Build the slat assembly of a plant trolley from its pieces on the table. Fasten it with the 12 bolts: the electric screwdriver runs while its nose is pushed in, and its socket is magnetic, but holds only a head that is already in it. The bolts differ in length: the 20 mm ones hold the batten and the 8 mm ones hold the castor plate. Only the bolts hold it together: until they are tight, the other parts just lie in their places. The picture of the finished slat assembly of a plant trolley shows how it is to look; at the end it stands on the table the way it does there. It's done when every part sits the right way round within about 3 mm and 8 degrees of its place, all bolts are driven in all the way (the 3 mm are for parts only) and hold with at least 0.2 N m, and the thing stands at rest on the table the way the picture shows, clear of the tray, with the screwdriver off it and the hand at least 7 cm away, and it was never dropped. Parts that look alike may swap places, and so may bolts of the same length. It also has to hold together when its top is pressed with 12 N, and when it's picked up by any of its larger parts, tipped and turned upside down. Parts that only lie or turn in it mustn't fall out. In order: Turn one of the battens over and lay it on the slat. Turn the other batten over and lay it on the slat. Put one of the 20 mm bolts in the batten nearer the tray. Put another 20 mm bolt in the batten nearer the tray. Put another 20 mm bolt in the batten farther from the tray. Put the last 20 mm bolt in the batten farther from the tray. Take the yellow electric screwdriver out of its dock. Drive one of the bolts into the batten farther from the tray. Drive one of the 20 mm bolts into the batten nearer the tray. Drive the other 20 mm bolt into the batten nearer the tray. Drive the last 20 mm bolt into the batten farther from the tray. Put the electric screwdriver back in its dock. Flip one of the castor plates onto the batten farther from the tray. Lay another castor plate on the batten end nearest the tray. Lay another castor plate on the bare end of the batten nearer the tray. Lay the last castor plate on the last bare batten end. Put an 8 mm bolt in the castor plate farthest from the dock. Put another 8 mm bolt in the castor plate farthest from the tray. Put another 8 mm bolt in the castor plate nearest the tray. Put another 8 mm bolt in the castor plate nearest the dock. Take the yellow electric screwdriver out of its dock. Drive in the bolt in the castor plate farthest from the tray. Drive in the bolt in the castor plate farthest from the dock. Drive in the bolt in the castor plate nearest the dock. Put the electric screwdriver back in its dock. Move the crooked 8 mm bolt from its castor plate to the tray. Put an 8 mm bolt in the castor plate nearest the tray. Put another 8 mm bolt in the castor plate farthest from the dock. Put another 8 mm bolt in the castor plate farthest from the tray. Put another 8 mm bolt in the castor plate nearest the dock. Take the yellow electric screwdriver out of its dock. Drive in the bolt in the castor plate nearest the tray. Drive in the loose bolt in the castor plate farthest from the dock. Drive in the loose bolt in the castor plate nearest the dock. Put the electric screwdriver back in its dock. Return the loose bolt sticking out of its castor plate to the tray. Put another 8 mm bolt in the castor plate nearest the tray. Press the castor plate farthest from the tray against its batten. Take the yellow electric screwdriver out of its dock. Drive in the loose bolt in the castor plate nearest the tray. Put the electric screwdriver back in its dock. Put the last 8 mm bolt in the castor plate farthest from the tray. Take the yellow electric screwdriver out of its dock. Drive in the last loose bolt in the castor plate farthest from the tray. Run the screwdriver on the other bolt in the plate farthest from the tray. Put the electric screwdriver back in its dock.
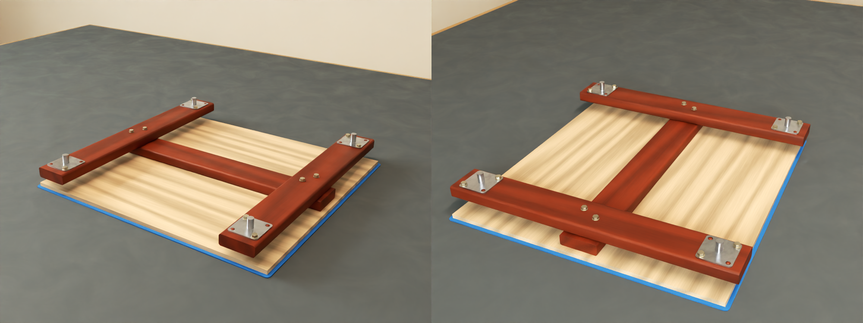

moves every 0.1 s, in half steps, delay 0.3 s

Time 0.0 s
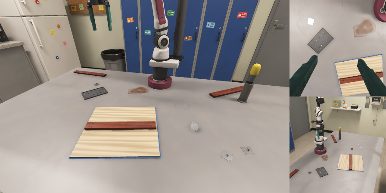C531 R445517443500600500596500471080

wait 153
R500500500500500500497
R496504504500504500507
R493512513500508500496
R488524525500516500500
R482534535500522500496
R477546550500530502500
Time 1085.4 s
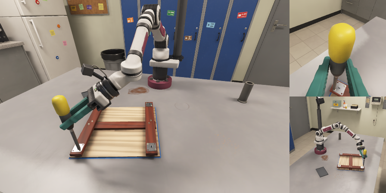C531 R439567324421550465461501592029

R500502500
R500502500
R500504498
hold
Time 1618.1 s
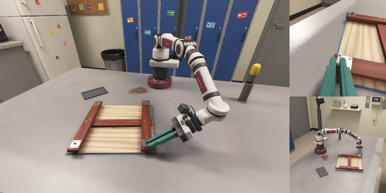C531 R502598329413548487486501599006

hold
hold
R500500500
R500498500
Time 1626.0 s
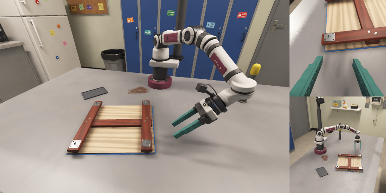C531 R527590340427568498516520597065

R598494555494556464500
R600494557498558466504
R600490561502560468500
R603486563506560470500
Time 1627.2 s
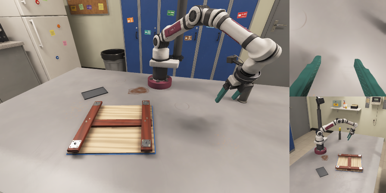C531 R593582379511589545599487502066

R596480554548544493500
R586480548546540495500
R567484540540532497500
R548488529530522500500
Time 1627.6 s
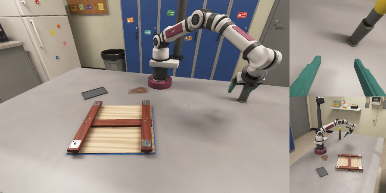C531 R614578391535571561592486463066

R529492518522514500500
R517494511514510499500
R508498505
R504500502
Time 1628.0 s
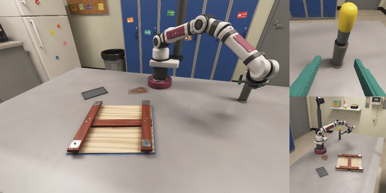C531 R626575398548555568583497444066

hold
hold
hold
hold
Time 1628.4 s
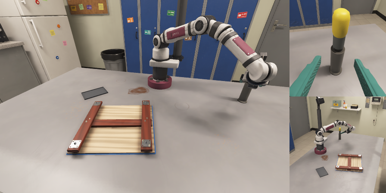C531 R629574400551551569580501440066

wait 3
R500498500500500500492
R504500506
R509502513502500498490
R516506523
R522508533
R527508538500500498500
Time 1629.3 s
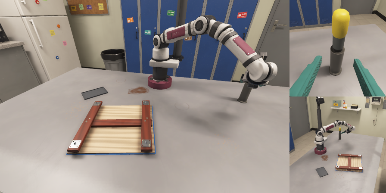C531 R629574400551551569580501440058

R529508538
R524506534
R520500529
R515498521
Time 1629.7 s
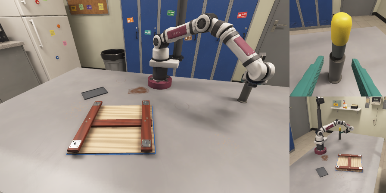C531 R633576407552550570580500440056

R511500513
R507502508
hold
hold
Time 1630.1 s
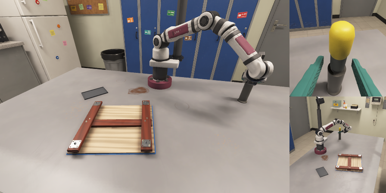C531 R638576413552550569580500440056

R500500500500500500460
R500500500500500500460
R500500500500500500460
R500498500500500500460
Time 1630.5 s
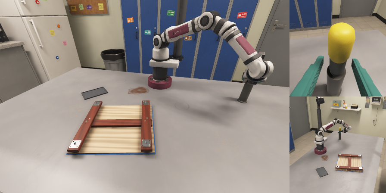C531 R639577414552550570580500440056

R500500500500500500470
hold
hold
hold
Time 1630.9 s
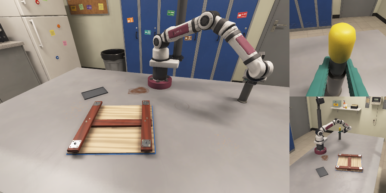C531 R639577414552549570580500440029

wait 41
R500496500
R500488500
R500476500
R500462500
R500448498
R502436498
R502428500502500498500
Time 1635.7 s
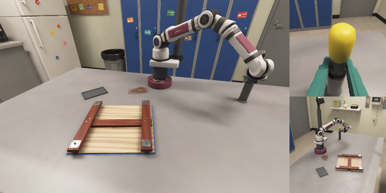C531 R639573414552550569580500440029

R502420504
R498420502
R492422497500502500500
R483430489502506500500
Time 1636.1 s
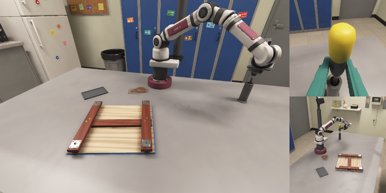C531 R639562414552550569580499440029

R477444480502510500500
R466460470502516500500
R453474461500524500500
R439488452500534500500
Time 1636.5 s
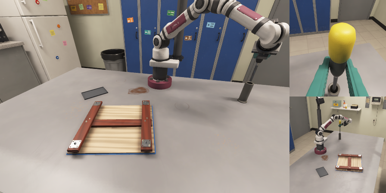C531 R637544413555549568578500437029

R424498443500540500500
R414506438500544502500
R408512438500546502500
R406516438500546502500
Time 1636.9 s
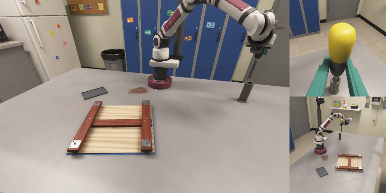C531 R628539405566549557566499425029

R410518438500546502500
R411520436500548504500
R411518434502548504500
R409514430500548502500
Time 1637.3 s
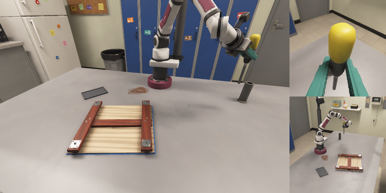C531 R606542390583548529533500406029

R405512428500548502500
R403512428500548502500
R407514428500550502500
R407518428500550502500
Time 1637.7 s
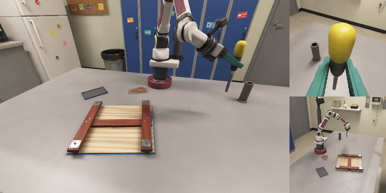C531 R589545378587549503503501400029

R405518428500550502500
R401518429500550502500
R399522433500550502500
R399522437500550502500
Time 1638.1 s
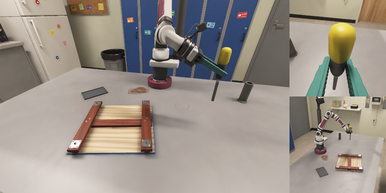C531 R566548362581549469464501407029

R400522439500550502500
R402520439500550502500
R402520439500550502500
R404520438500550502500
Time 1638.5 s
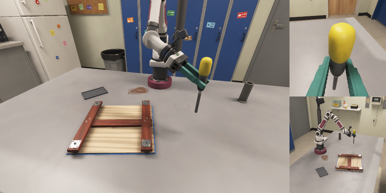C531 R545552348565549443433502425029

R401518437500550502500
R406518440500546502500
R414520452500542502500
R427522463500534502500
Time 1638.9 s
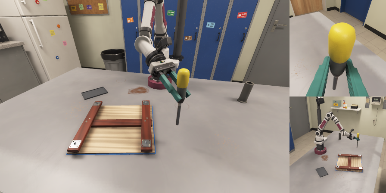C531 R524557335541550424412502453029

R444522476500526502500
R463518485500518502500
R479516493
R492510497
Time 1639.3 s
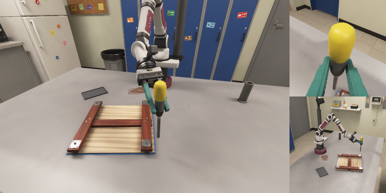C531 R507561326520551416402501478029

hold
R500502500
hold
hold
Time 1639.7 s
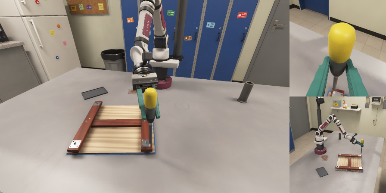C531 R504564324514551415401501484029

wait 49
R496502502500502498500
R492506505500502494500
R488510507497500492500
R487512509497500490500
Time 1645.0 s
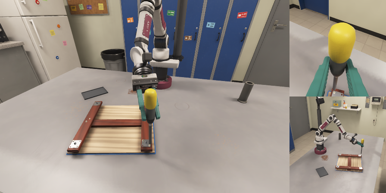C531 R504564324514551415401501484029

R488512507
R494508502500500496500
R498504500
R500502500
